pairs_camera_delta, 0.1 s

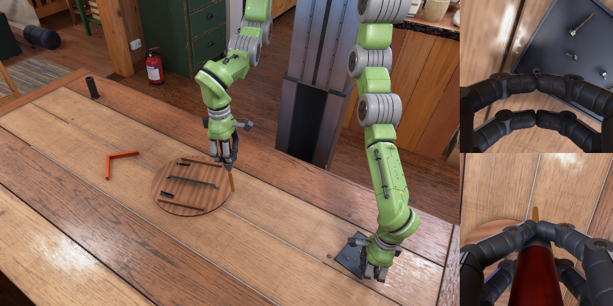R -8 12 970, 13 77 62, -34 63 -70, 0, tips 19 -5 145, 18 6 145, -18 9 145, -18 -11 146. L 417 350 987, 0 74 68, 24 -66 71, 0, tips 19 6 131, 18 -7 131, -18 -6 131, -18 6 131. Base. Camera 1710, 0 -74 -68

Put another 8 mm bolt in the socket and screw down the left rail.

R: position x=+0 y=-1 z=-1 thumb thumb_x=-1 thumb_y=+9 thumb_z=-4 index index_x=+0 index_y=-13 index_z=-6 middle middle_x=+0 middle_y=-14 middle_z=-7 ring ring_x=+0 ring_y=+14 ring_z=-6 | L: position x=-4 y=-5 z=-1 rotation rx=+0.1 ry=-0.7 rz=+0.7 thumb thumb_x=+0 thumb_y=-5 thumb_z=-4 index index_x=+0 index_y=+10 index_z=-6 middle middle_x=+0 middle_y=+9 middle_z=-5 ring ring_x=+0 ring_y=-9 ring_z=-5
